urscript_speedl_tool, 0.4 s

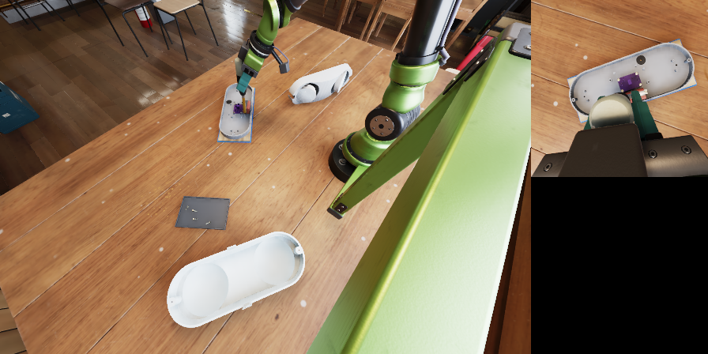R -76 379 563, -47 88 8, 18 0 98, 34. Camera 527, 0 88 47, 100 0 0

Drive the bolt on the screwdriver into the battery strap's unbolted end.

speedl(in_tool([0.013, 0.000, -0.025, 0.00, 0.00, 0.00]), a=5)
rq_move(254)
